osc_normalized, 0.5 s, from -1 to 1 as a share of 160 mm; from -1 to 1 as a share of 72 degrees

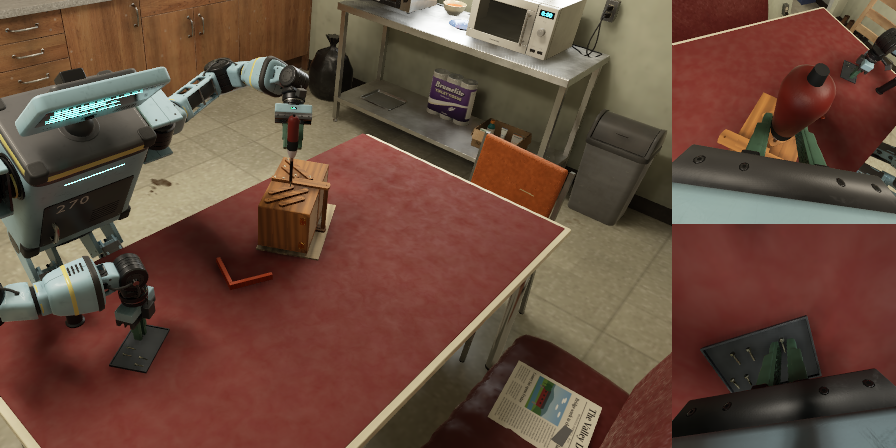R 467 -93 15, 0 0 -100, -48 88 0, 10. L 390 512 327, 52 -50 -69, -69 -73 1, 33. Base. Camera 1482 -586 1174, -51 63 -59, 73 68 8

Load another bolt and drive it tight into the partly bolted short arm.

[0.000, 0.000, 0.000, 0.000, 0.000, 0.000, 0.82, -0.012, 0.010, -0.017, 0.000, 0.000, 0.000, 0.59, 0.000, 0.000, 0.000]
